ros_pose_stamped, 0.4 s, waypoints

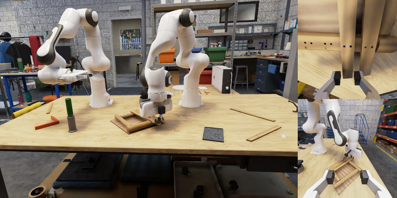R 450 -258 295, 1 100 0, 100 -1 0, 50. L 509 128 59, 0 -1 -100, -68 73 -1, 25. Camera 1460 197 436, -96 -11 -26, -10 99 -4
right_pose: {position: {x: 0.4498, y: -0.2582, z: 0.2952}, orientation: {x: -0.504, y: -0.499, z: -0.499, w: 0.498}}
right_gripper: {position: 0.0505}
left_pose: {position: {x: 0.5087, y: 0.1283, z: 0.0590}, orientation: {x: -0.365, y: 0.931, z: -0.004, w: 0.000}}
left_gripper: {position: 0.0255}

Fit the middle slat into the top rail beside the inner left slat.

right_pose: {position: {x: 0.4497, y: -0.2583, z: 0.2952}, orientation: {x: -0.503, y: -0.499, z: -0.499, w: 0.498}}
left_pose: {position: {x: 0.5163, y: 0.1720, z: 0.0782}, orientation: {x: -0.359, y: 0.933, z: 0.001, w: 0.000}}
